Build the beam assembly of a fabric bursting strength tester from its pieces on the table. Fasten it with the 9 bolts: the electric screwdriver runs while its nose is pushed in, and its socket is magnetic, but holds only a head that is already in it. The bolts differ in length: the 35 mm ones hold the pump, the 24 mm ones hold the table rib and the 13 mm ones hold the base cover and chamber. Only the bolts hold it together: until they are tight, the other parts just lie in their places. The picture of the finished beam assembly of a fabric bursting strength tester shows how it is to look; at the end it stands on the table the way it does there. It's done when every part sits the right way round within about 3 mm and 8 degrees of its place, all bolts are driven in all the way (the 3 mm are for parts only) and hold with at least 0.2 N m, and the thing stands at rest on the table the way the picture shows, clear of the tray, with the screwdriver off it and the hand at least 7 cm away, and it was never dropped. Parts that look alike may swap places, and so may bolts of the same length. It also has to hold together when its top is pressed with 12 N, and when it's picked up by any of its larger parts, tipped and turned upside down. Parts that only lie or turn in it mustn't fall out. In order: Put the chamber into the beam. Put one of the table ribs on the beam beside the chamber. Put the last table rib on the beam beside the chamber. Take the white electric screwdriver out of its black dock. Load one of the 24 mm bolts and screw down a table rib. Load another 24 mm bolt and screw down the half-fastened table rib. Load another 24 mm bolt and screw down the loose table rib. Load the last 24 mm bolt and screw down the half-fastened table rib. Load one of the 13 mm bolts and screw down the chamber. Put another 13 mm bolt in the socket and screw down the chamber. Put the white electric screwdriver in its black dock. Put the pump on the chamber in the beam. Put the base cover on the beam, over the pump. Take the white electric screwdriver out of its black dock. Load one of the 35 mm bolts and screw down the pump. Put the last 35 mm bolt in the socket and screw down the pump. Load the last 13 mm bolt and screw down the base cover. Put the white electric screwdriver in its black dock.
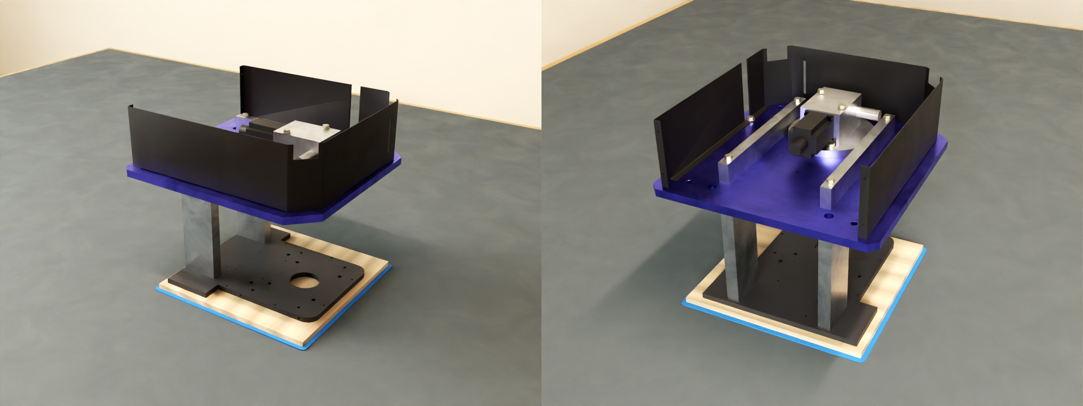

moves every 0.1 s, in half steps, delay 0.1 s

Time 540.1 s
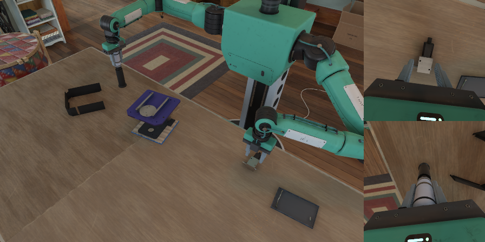C545 R410686547497600501434499425037e464633623 L570711408500600500580500439050e660671386

hold
hold
hold
R507500503502500499518
hold
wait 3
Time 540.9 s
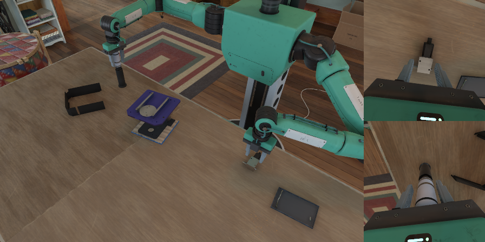C545 R411686547498600502434500425055e464633624 L570711408500600500579500439050e659671386

hold
R503490501
R503472501
R504452499500500500505
R503434498
